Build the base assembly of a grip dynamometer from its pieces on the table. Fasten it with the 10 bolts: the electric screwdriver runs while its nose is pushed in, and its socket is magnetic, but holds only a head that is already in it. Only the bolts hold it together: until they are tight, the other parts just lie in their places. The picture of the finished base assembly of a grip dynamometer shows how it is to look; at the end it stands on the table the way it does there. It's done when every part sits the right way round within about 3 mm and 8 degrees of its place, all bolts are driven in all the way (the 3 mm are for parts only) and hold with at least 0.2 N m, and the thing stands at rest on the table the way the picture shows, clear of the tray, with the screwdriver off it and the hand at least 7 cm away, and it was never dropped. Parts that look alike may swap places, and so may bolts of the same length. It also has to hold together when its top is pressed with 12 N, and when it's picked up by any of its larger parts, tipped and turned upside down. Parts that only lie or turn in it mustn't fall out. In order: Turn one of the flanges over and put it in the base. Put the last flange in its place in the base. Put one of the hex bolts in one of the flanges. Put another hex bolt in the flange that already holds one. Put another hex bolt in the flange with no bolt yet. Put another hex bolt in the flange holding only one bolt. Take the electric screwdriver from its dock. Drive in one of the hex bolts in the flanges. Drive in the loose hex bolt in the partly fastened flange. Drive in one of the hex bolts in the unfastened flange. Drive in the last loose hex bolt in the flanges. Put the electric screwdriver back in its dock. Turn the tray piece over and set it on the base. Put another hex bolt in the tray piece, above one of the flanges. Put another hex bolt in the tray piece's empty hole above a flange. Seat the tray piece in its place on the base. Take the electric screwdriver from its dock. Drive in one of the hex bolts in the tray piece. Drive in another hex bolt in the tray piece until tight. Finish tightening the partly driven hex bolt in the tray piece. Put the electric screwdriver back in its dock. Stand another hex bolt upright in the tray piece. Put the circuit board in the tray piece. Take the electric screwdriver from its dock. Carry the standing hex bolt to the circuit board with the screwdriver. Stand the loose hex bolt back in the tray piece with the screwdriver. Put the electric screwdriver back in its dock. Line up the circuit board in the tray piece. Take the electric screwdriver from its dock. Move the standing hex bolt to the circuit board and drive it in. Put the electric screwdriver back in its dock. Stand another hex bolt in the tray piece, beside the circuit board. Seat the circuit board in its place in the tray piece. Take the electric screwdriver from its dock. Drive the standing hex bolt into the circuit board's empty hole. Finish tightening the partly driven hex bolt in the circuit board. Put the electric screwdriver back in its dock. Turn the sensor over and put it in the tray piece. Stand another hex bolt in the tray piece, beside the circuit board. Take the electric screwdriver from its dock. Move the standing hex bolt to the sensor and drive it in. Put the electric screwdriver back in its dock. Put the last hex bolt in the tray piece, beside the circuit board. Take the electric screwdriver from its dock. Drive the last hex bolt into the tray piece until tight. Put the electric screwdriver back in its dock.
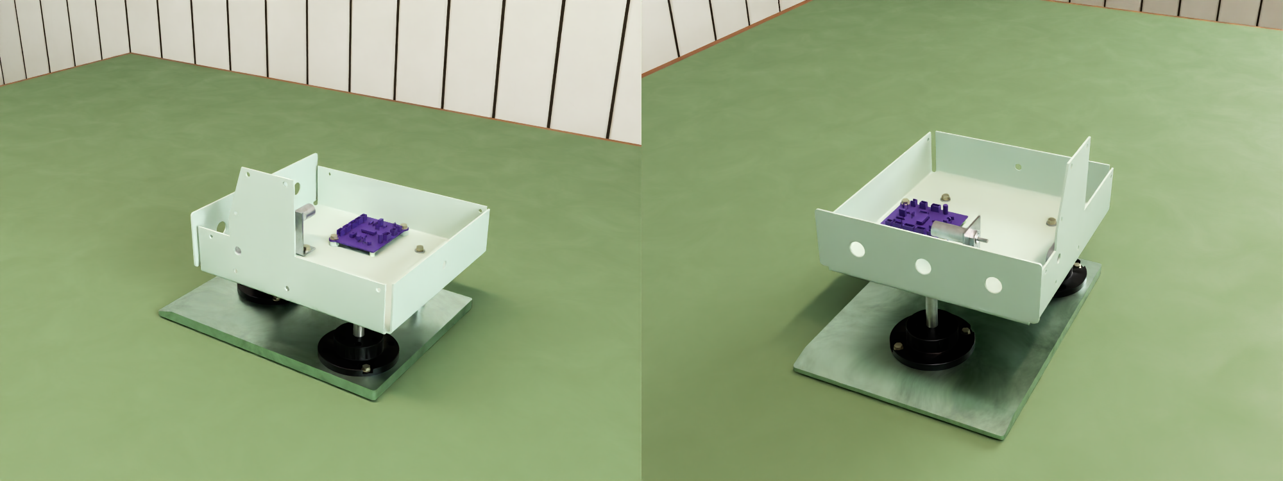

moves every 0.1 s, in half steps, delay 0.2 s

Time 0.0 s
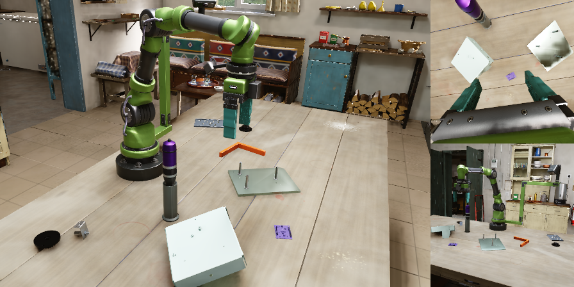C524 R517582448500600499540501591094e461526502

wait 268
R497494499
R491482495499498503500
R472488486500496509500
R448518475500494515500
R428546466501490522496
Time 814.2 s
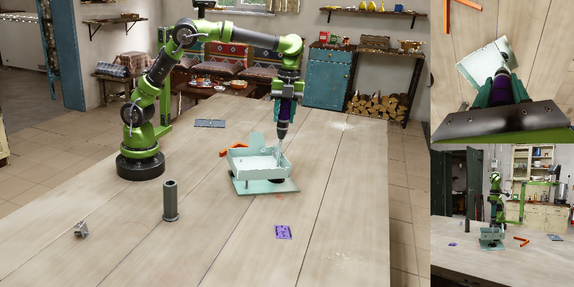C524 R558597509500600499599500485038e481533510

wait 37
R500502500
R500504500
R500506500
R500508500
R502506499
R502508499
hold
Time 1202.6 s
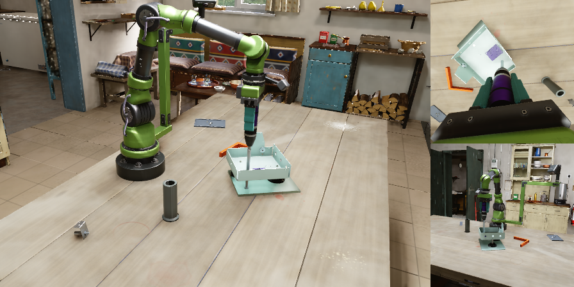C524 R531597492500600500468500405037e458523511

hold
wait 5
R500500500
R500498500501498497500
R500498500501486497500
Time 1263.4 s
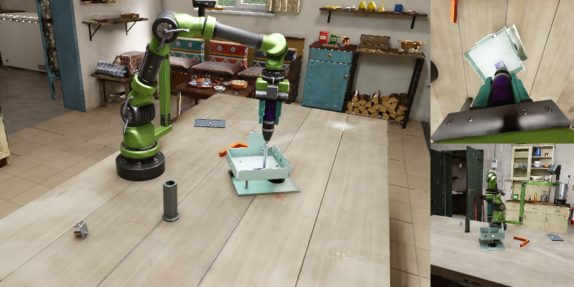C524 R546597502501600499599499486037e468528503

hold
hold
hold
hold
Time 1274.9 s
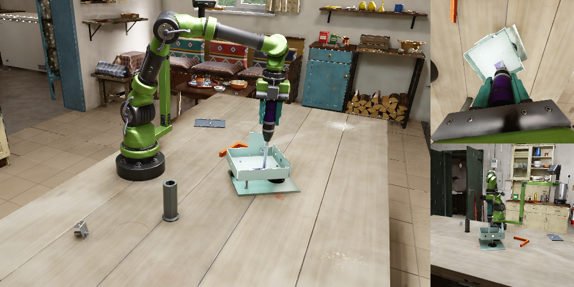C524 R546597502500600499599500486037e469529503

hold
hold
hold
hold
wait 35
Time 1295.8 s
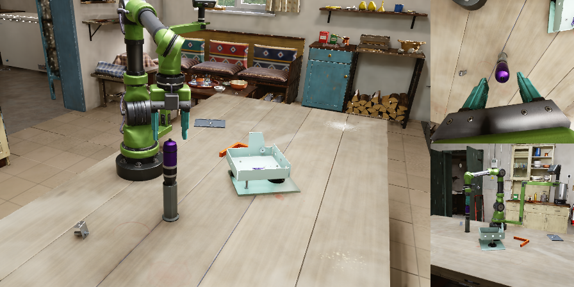C524 R475591454498600499598502521062e441521522

R510480522502490499496
R523494549502478499500e496502532
R533514575504468498492
R536526589503462497500
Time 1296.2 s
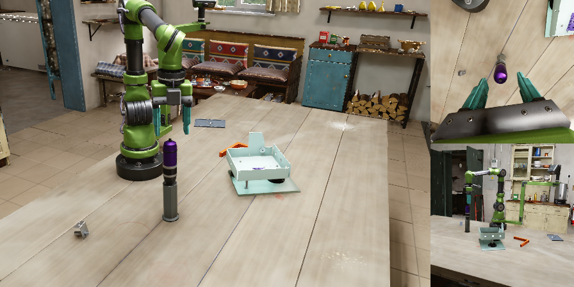C524 R478589459500600500596500529058e440521526

R541528594503458497497
R541526595505456496500
R539522596505458496497
R538520599504458494500
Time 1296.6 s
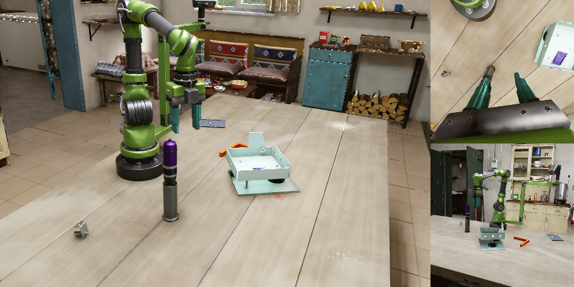C524 R486595479501600502583498556052e436522535

R537518601504458494497
R534516603504458494500
R533514601502458495497
R531512602502458495500e480508515
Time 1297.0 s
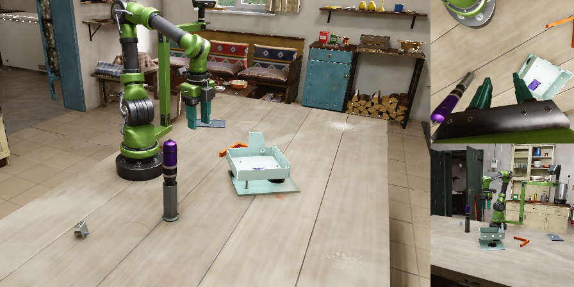C524 R494599500504600505562493578046e430524541

R530508605504460494500
R528502605504460494500
R527500608503460492495
R527500608501460493500
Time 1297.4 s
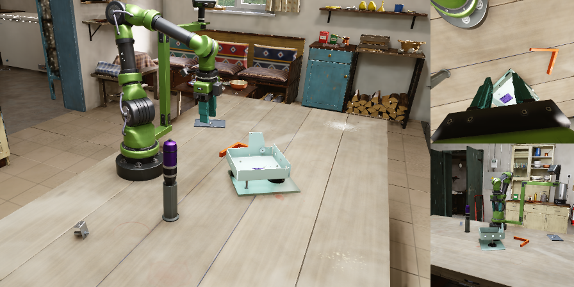C524 R500601522505600508535491593043e426525543

R525500607501460493500
R522502606503462492500
R519506605503462492497e514494487
R517514606501462493500
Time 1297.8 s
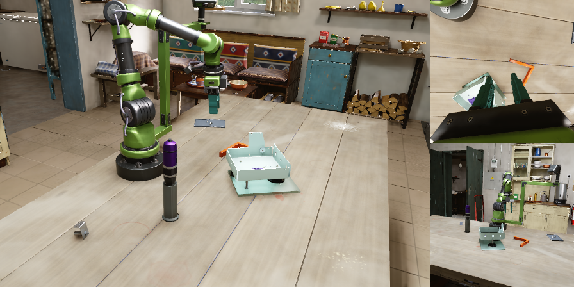C524 R505601548508599511503489599035e425524540

R516520607501464493500
R512522608503466492500
R509524605500466491500
R505524592501472493500
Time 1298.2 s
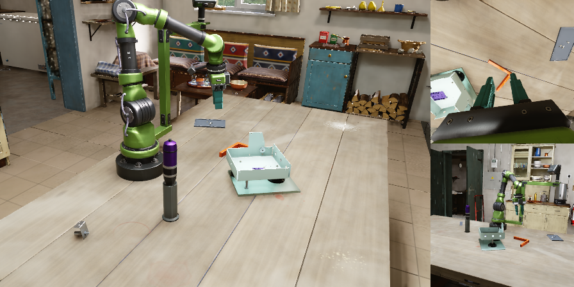C524 R508605568509599513479489597035e433522535

R503522577503476492503e616502419
R502524575503478492500
R499534588501474493500
R493544595501474493497
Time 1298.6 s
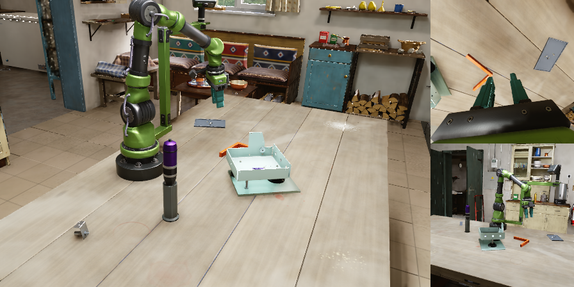C524 R508610586512598516459490591035e456522521

R487550597501474493500
R483552597501474493500
R482552595499474494500e569544564
R483552592499476494500
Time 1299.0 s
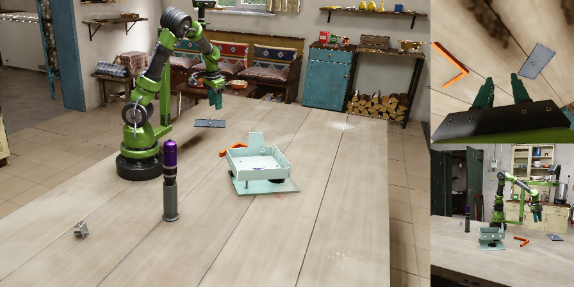C524 R504622609512597519439493579032e476530529

R486552589501476493500
R489552590501474493500
R488552592499474494500
R487552591499476494500
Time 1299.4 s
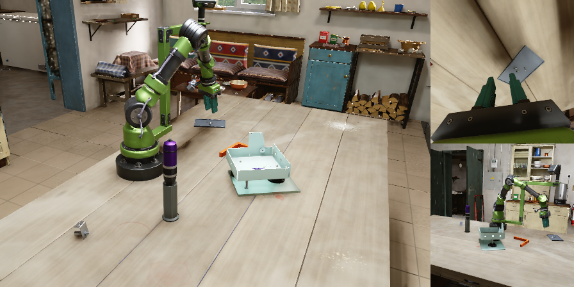C524 R501631626513597520427495568032e486540545

R489548581501480493500e517558569
R492544567501482493500e522560551
R498536545500488496500e522552532
R503526523e520536515
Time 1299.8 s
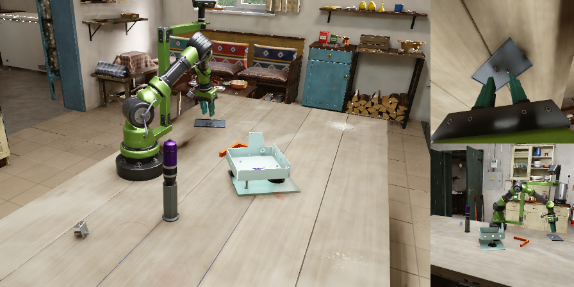C524 R497643644514597522416500555032e490553560

R504512509
R503504501502500499500
hold
hold
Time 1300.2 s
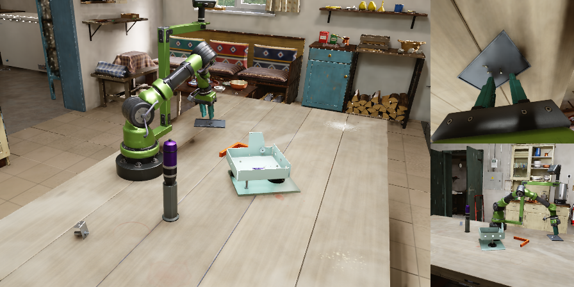C524 R497645646514596523416500554032e493557563

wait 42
R500500500500500500480
R501502502
R501506502
R502510504
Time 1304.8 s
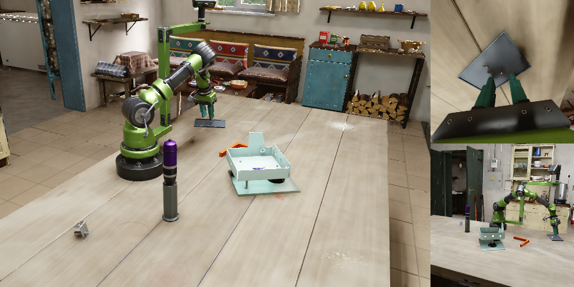C524 R498645646514596523416500554027e493557563

R502514504e510518502
R502516504
R502516504e512520502
R502512504
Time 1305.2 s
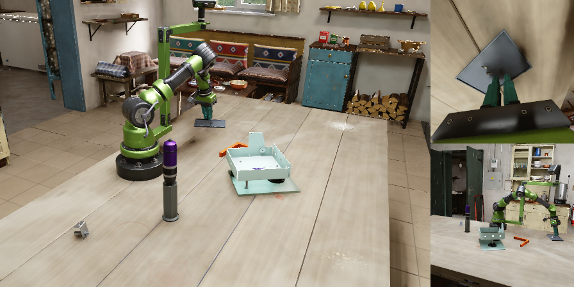C524 R498648647514596523416500554012e494560563

R501510502
R501506502
R501504502
hold
